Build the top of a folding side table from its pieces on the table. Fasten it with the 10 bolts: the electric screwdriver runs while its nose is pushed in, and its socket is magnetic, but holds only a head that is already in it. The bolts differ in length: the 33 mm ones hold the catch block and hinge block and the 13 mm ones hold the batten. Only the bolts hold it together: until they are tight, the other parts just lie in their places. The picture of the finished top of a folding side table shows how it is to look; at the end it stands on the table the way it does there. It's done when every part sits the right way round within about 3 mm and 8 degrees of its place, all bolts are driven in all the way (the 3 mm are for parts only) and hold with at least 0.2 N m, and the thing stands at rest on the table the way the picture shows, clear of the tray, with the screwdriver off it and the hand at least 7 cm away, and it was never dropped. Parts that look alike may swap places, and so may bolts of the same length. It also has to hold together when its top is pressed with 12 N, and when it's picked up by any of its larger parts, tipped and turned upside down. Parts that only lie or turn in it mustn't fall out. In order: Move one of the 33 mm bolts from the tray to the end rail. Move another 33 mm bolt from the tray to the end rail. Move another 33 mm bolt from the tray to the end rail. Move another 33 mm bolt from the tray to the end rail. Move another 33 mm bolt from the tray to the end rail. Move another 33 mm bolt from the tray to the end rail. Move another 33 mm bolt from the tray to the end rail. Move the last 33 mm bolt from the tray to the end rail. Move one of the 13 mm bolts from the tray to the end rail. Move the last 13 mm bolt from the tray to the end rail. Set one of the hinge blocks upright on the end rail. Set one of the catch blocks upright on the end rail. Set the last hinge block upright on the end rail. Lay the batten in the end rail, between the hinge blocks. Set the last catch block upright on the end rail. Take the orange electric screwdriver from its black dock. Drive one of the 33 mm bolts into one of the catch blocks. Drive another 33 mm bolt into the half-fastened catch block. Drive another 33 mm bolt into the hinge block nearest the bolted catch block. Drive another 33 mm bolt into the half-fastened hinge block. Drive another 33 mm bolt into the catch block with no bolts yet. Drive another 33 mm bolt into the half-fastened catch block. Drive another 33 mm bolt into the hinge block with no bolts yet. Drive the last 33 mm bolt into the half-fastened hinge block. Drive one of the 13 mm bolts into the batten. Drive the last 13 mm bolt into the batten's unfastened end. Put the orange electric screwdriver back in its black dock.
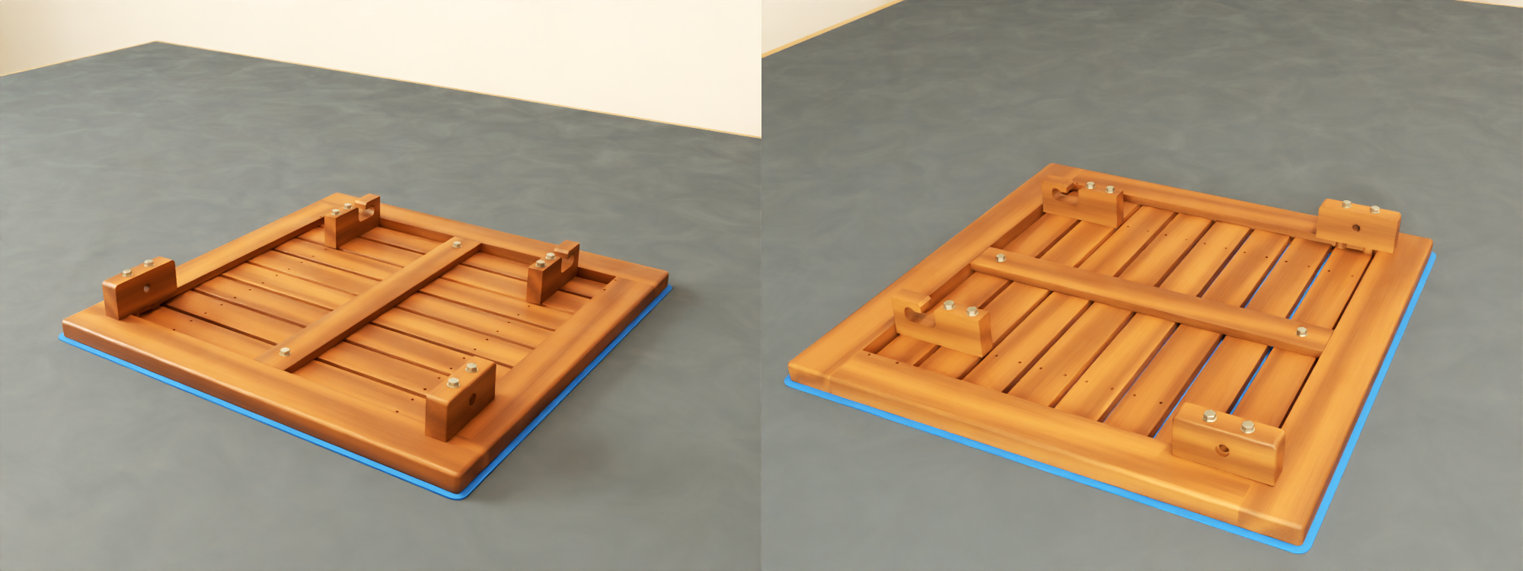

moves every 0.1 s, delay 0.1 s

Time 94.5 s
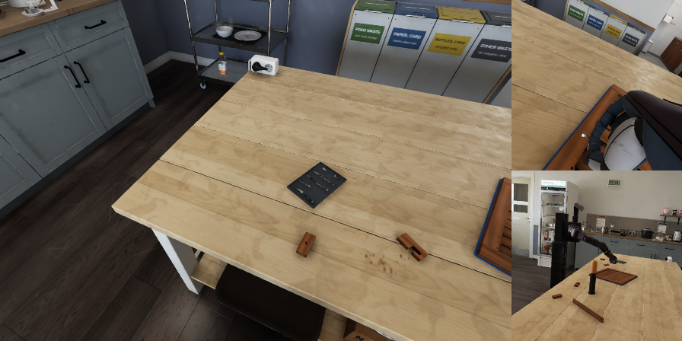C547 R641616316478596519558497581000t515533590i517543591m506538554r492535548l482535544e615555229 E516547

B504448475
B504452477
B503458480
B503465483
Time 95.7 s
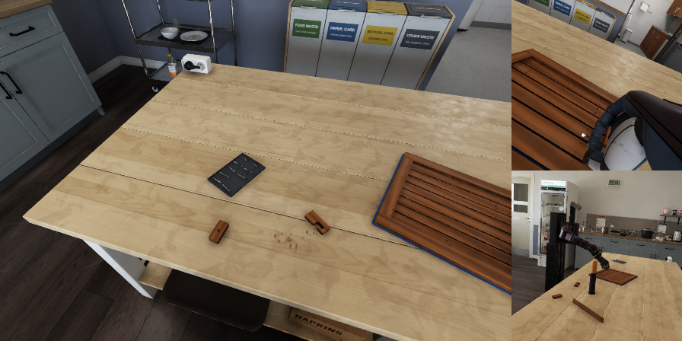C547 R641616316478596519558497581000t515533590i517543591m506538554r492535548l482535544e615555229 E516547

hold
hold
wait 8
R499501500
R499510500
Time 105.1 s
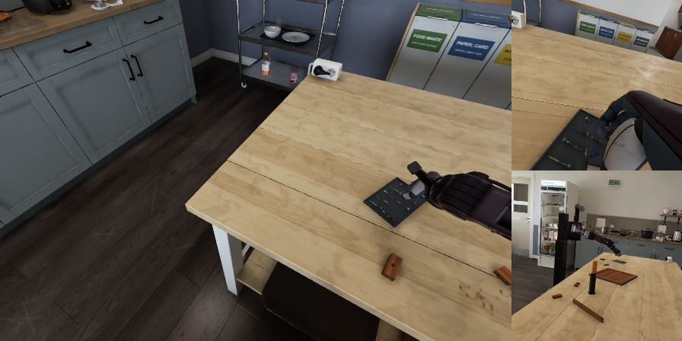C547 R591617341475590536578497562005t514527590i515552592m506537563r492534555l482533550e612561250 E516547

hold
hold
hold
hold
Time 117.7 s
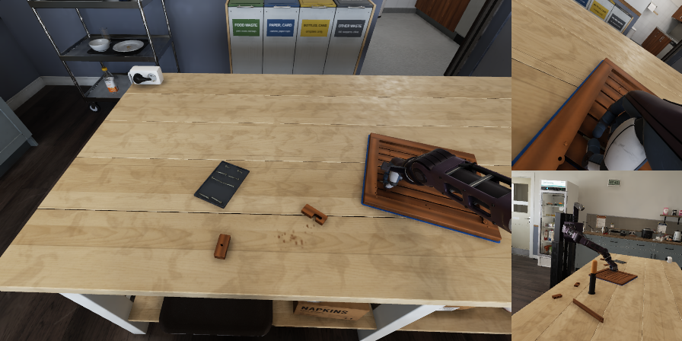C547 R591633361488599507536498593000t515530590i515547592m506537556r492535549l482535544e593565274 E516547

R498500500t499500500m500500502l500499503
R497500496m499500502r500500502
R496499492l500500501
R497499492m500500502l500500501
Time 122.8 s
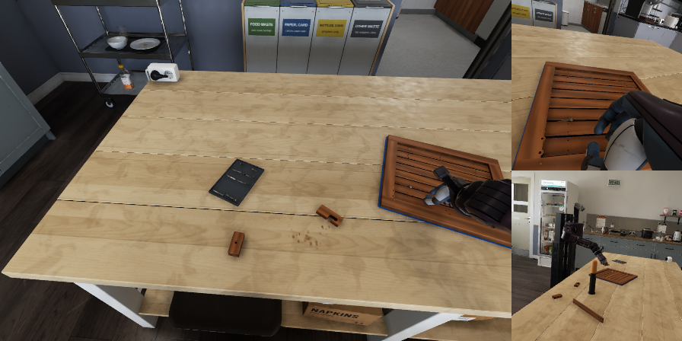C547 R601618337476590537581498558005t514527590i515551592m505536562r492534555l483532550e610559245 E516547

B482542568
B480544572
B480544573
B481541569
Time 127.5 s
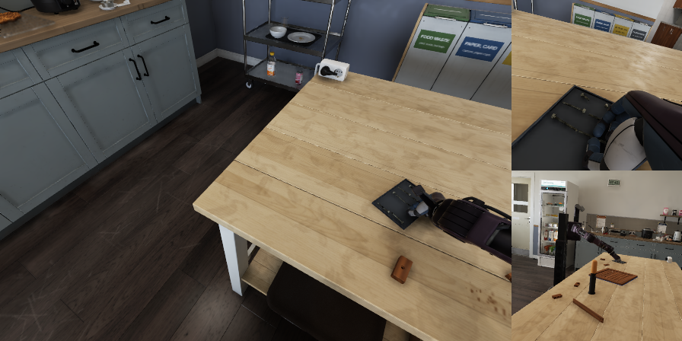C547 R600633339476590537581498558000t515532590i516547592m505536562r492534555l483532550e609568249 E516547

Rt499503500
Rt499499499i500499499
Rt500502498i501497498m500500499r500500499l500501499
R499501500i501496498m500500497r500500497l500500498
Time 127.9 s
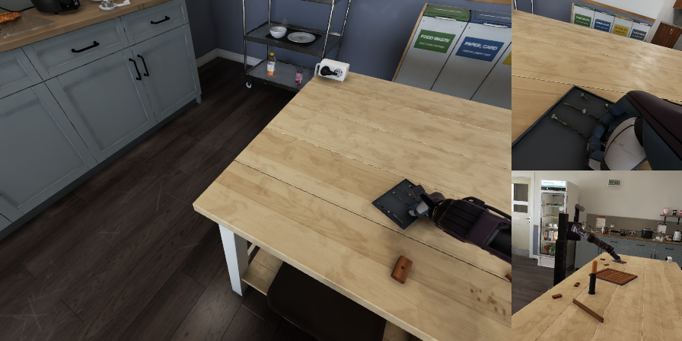C547 R600633339476590537581498558000t515533591i516544592m505536562r492534555l483532550e609568249 E516547

hold
Rt500503499m500500497r500500497l500500498
Rm500500497l500500498
R499499500r500500498
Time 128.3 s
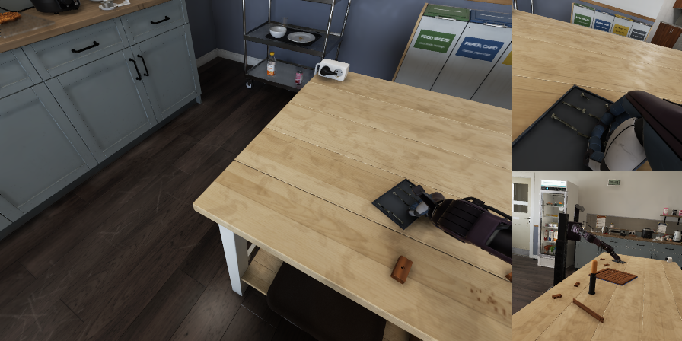C547 R600633339476590537581498558000t515533590i516543592m505537558r492534552l482533547e608568249 E516547

R499497500m500500497r500500498l500501498
R499495500
R499493500t500504498i500496498r499501498
R499489500m500501499l500501499
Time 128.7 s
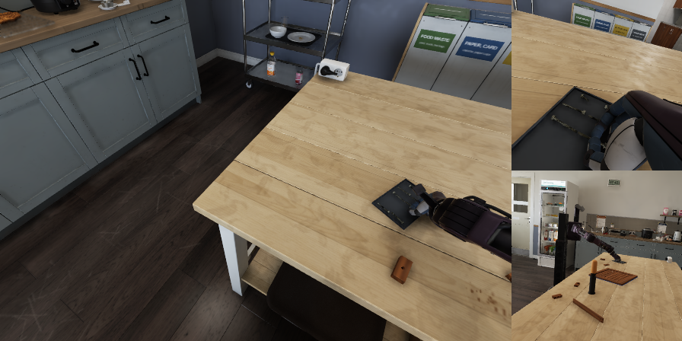C547 R600632339476590537581498558000t515532590i516543592m505537555r492534550l482534545e609567249 E516547

R499484500e503490498
R499478500500499500500r500501499
R499471500
R497469503499496498500
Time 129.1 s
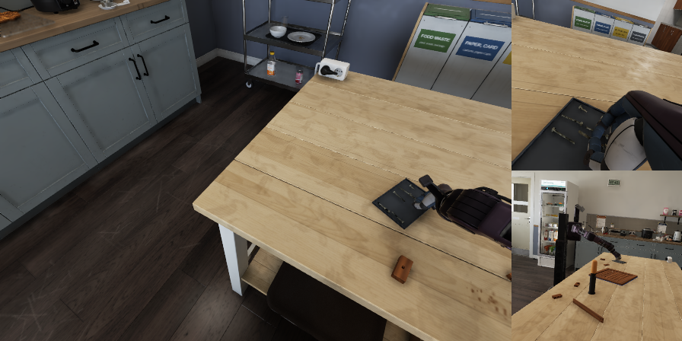C547 R600624339476590537581498559000t515532590i516543592m505537554r491535548l482535544e610563248 E516547

R492473508497490495500
R490481512495487494500
R489490514495486494500e494488516
R488496515495485493500t501505498
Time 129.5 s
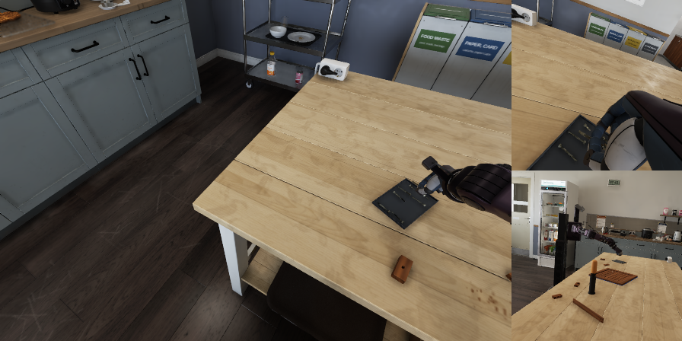C547 R597614343477593529572496570000t515532590i516543592m505537554r492535548l482535544e610558250 E516547

R488498515495484493500
R489500514495484493500
R489500513496485494500
R489501512496486494500
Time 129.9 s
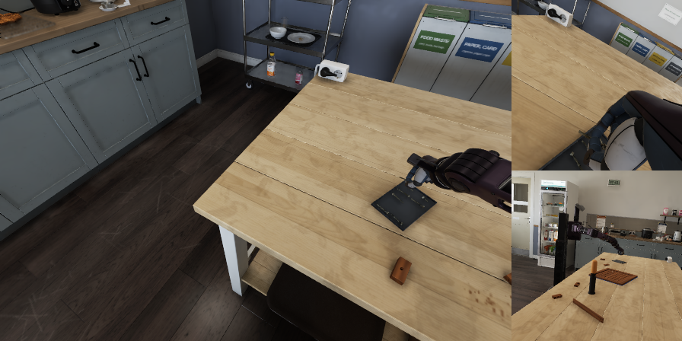C547 R593616348482597516553496585000t515533590i516543592m505537554r492535548l482535544e606556257 E516547

R490501510496488494500
R491501509497490495500
R493500507498493497500
R495500504498495498500
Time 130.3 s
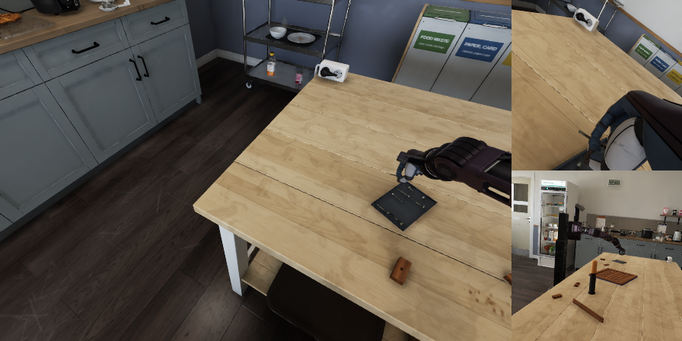C547 R590617353487599508538497592000t515533590i516543592m505537554r492535548l482535544e603555264 E516547

hold
hold
hold
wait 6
B501497495
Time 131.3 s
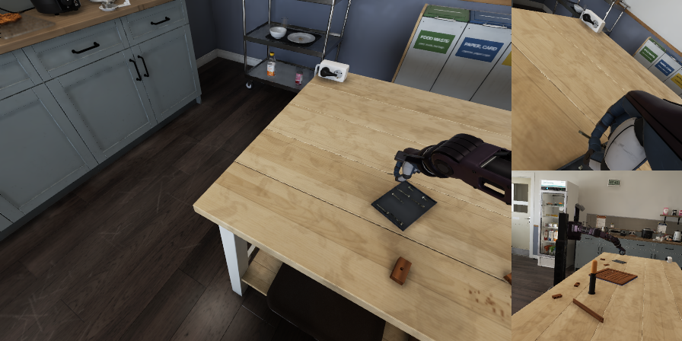C547 R589617353488599507535498594000t515533590i516543592m505537554r492535548l482535544e602555265 E516547

B504490484
B507481469
B509473456
B511465445
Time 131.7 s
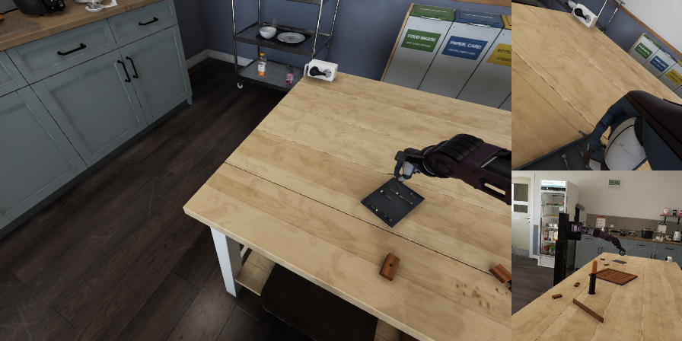C547 R590617353488599507535498594000t515533590i516543592m505537554r492535548l482535544e603555265 E516547

B513460436
B514456429
B514455427
B514455428
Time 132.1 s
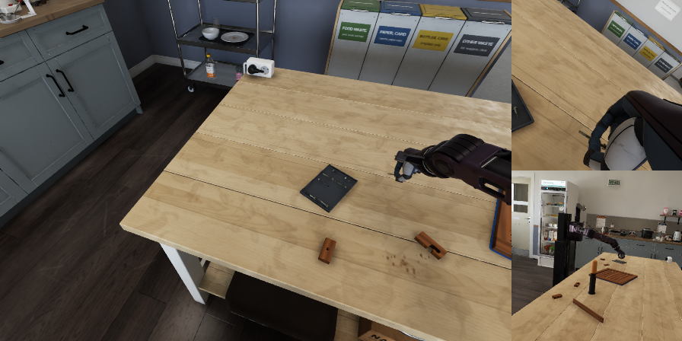C547 R589617353488599507535498594000t515533590i516543592m505537554r492535548l482535544e602555265 E516547

B513458432
B512462439
Rt502505497 B510468449
Ri501497498 B508477462
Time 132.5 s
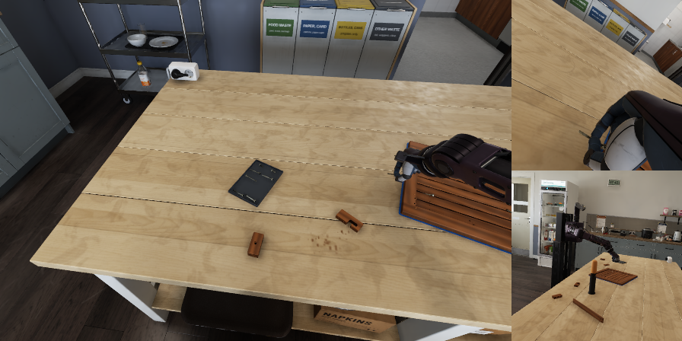C547 R589617353487599507535498594000t515533590i516543592m505537554r492535548l482535544e601555265 E516547

B505485476
R497498500500500499500 B502494489
hold
hold
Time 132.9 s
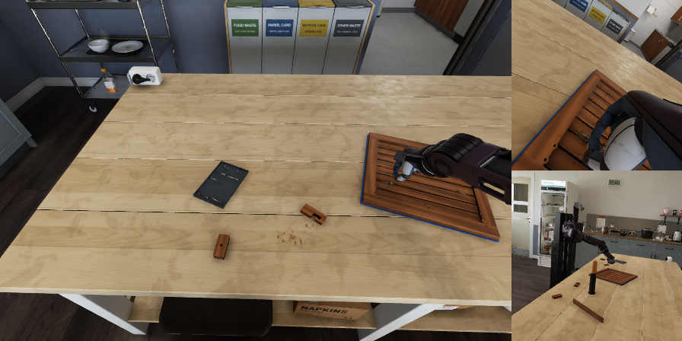C547 R589617353488599507535498594000t516533590i516543592m505537554r492535548l482535544e601555266 E516547

hold
hold
hold
hold
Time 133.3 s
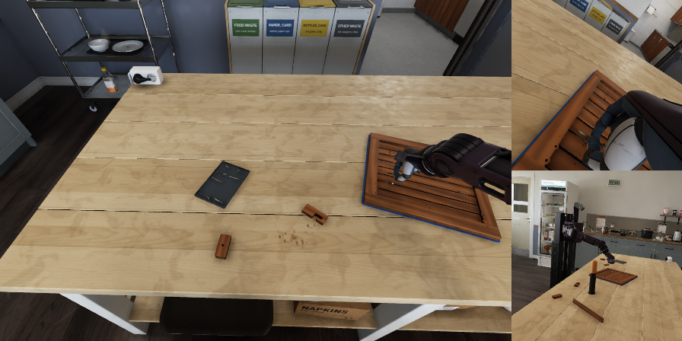C547 R589617353488599507535498594000t516533590i517543592m505537554r492535548l482535544e602555265 E516547

hold
hold
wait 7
R499504499
R500513500
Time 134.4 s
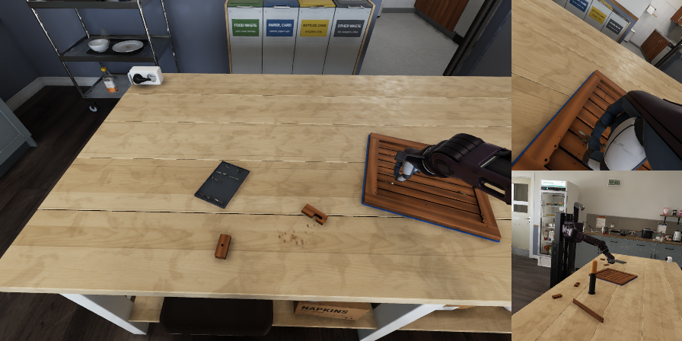C547 R589618353488599507535498594000t516533590i517543592m505537554r492535548l482535544e602555265 E516547

R500521500
R500524500
R500522500
R500518500
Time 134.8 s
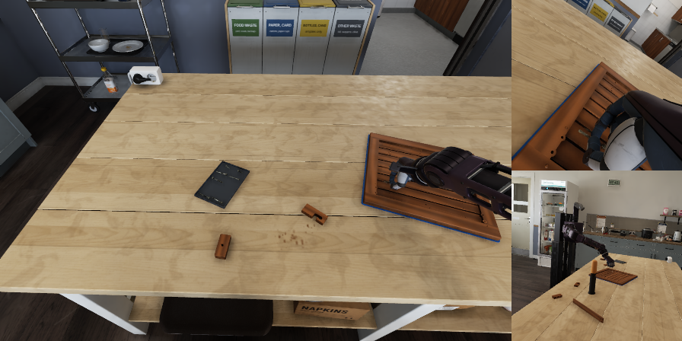C547 R590626353488599506535498594000t516533590i517543592m505537554r492535548l482535544e600559266 E516547

R500512499
R499508499
R499505500
R498504500
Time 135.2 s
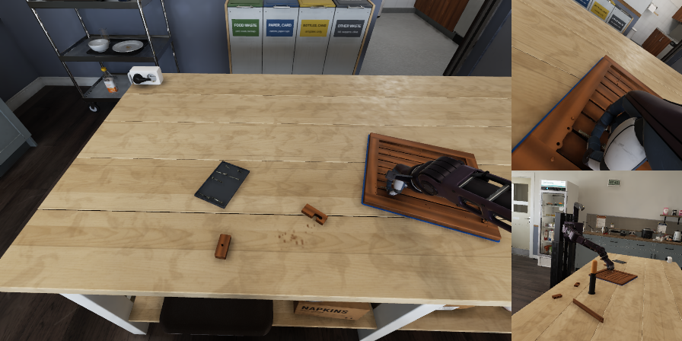C547 R590631354488599507535498594000t516533590i517543592m505537554r492535548l482535544e599563267 E516547

hold
R499501500
Rt500502498i500498499
R499501499t499500500i500499500
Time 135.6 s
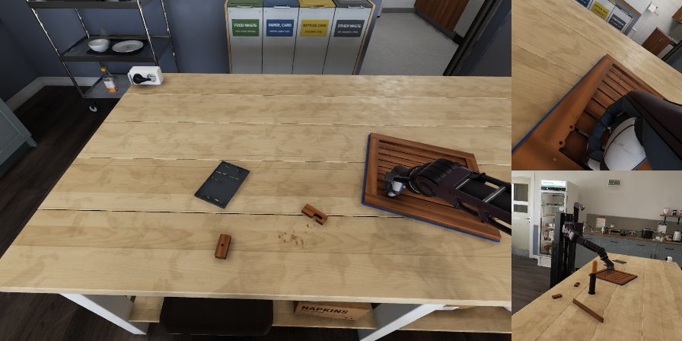C547 R590633354488599507535498594000t516533590i516543592m505537554r492535548l482535544e599564268 E516547

R497500500t500498500i500502500
R495499502t500497500i500504500
R494499503i500505500
R496499504t499500500i499504500m500499504r500500501l500500501
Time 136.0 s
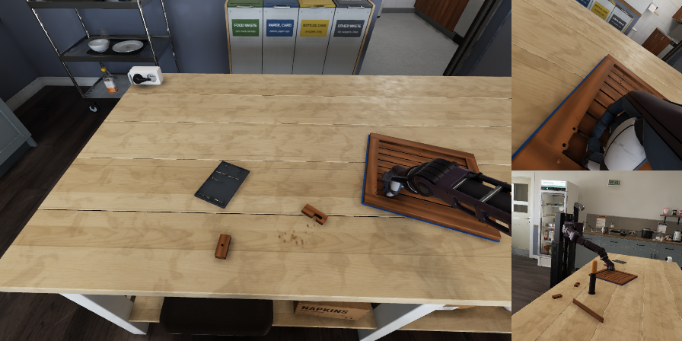C547 R589633354488599507535498594000t516530590i516546592m505537554r492535548l482535544e598564268 E516547

R497499503i499502500m500499506r500498503
Rm500499506r500499505l501498503
R498500497m500500504
R497500492r500500503l500499502
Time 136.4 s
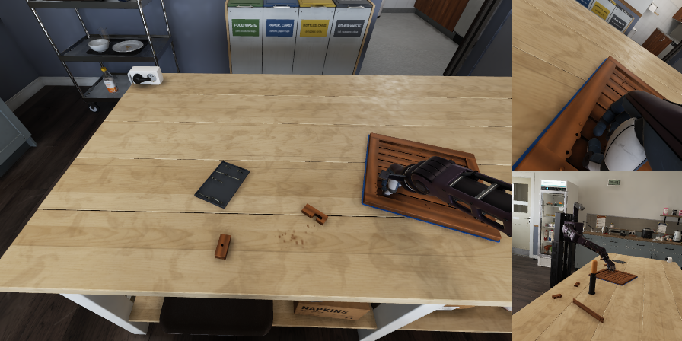C547 R588633355488599507535498594000t515531590i515549592m505536561r492534552l482533546e597565269 E516547

R496499492l500500501
Rt500499500r500500502l500500501e502496498
Rl500500501
R499500499l500500502
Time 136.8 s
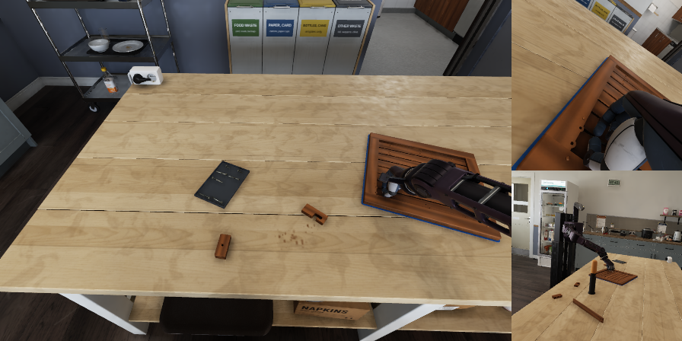C547 R587633353488599507535498594000t515532590i515549592m505536562r492534555l482533548e599564268 E516547

Rt500498501
hold
hold
hold
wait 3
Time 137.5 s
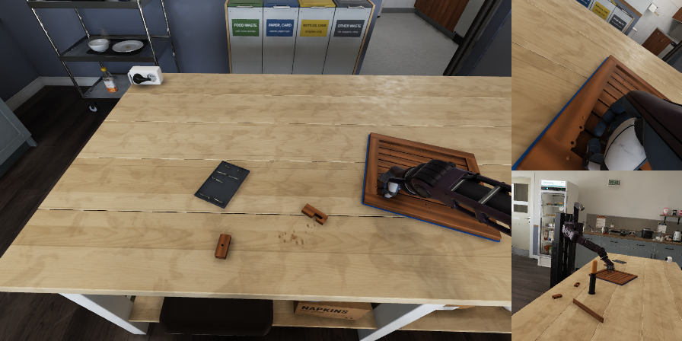C547 R587633353488599507535498594000t515530590i515549592m505536562r492534555l482533550e599563268 E516547

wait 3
Rt500497501i500501500
R499498500t499495501i499503500
R500496501t499496501i499501500
R500491502t500496500i500502500
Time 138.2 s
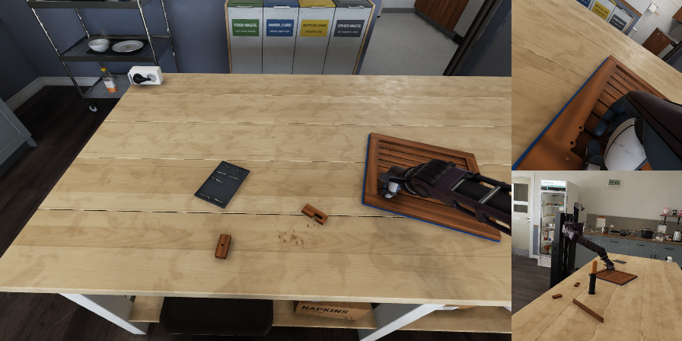C547 R587632353488599506535498594003t514527591i515550592m505536562r492534555l482533550e599563268 E516547

R500485501t500500499i500501500
R500477500501501500500
R500469499501502500500
R501472497502506502500
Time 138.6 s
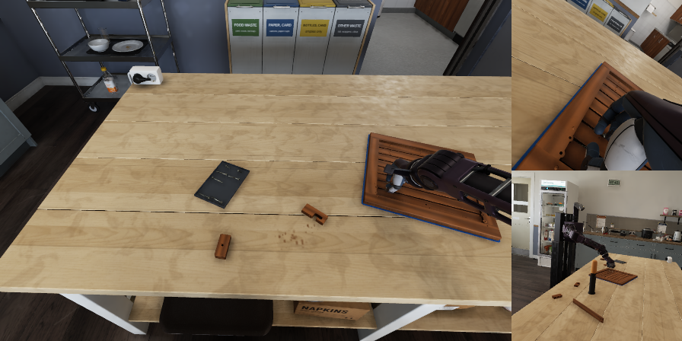C547 R588625354488599507536497593005t514526590i515552592m505536562r492534555l482533550e600561267 E516547

R504480494503512505500
R506489492504515506500
R507495491505517506500e507500488
R507498491506517506500
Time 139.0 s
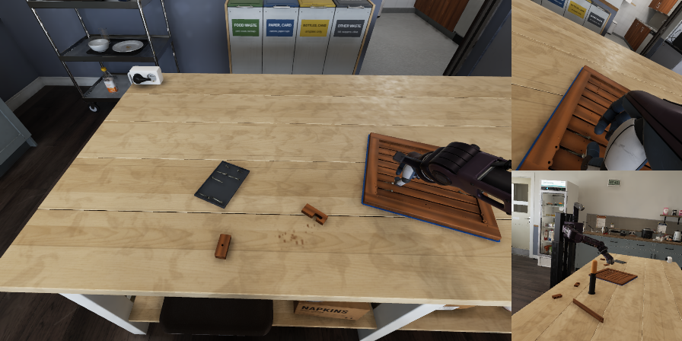C547 R590618351483597517555496583005t514527590i515552592m505536562r492534555l482533550e604558262 E516547

R507500491506517506500
R507501491505517506500
R507501492505516506500
R506501493505515506500
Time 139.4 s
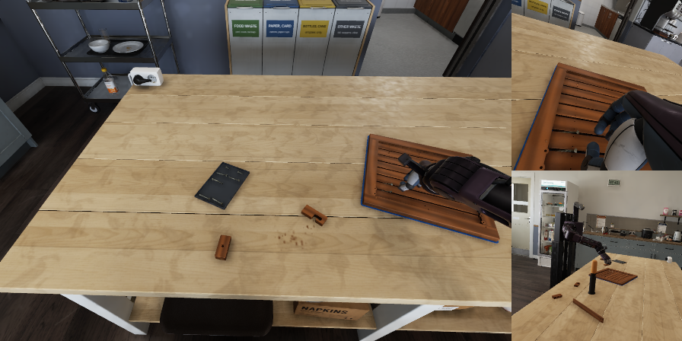C547 R593619349480594528572495569005t514527590i515552592m505536562r492534555l482533550e605561258 E516547

R505501493504514505500
R504501494503512504500
R503500495503509503500
R501500497502505502500
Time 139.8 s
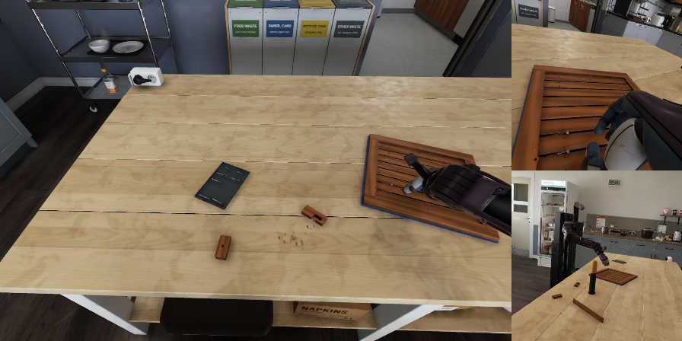C547 R595619346479590537584497554005t514527590i515552592m505536562r492534555l482533550e606564255 E516547

R500500498
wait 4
R499499500
hold
hold
hold
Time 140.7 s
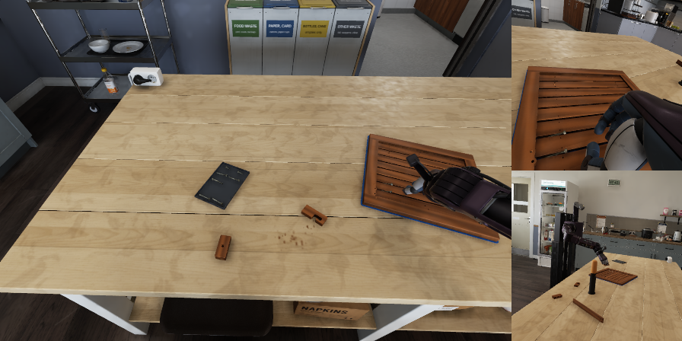C547 R596620346479590539586498551005t514527590i515552592m505536562r492534555l482533550e607564255 E516547

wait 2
B499504506
B496511518
B492519532
B488527545
